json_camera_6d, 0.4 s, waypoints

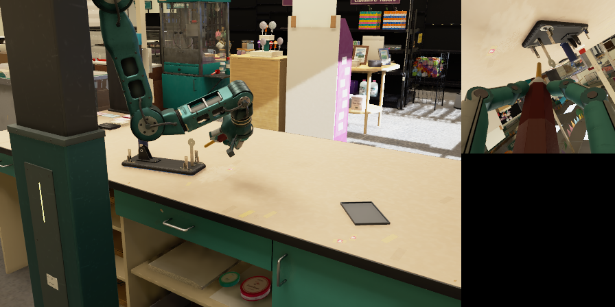R -28 -56 1504, -42 23 88, -63 -77 -10, 25, tips 0 -22 152, 19 11 152, -17 10 152. Base. Camera 543, -1 -96 -28
{"arm": {"position": [-0.028, -0.056, 1.504], "rotation": [-0.651, 0.597, -0.468, -0.632, -0.768, -0.100], "gripper": 0.025, "thumb": [0.000, -0.022, 0.152], "index": [0.019, 0.011, 0.152], "middle": [-0.017, 0.010, 0.152]}, "base": [0.000, 0.000, 0.000]}

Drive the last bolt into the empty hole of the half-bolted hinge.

{"arm": {"position": [-0.059, -0.079, 1.529], "rotation": [-0.290, 0.684, -0.669, -0.849, -0.506, -0.150], "gripper": 0.010, "thumb": [-0.002, -0.002, 0.143], "index": [-0.011, 0.007, 0.138], "middle": [0.017, -0.010, 0.124]}, "base": [0.000, 0.000, 0.000]}
